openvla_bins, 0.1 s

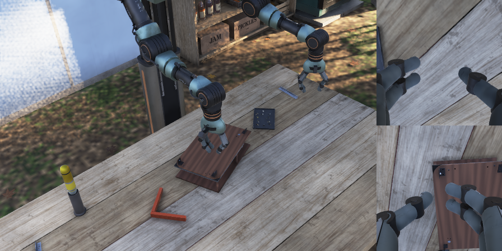R 93 82 1544, 8 77 63, -86 -27 43, 16, tips 0 -17 146, 12 16 146, -12 16 146. L 538 -164 1885, 8 77 63, 99 2 -14, 49, tips 0 34 145, 12 -32 147, -12 -32 146. Base. Camera 2012, -8 -77 -63

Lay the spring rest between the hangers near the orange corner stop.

128 128 128 128 128 128 33 128 128 128 128 128 128 128 128 128 127 125 131 126 109 112 101 128 128 128 128 128 128 128 128 128 128 128 128
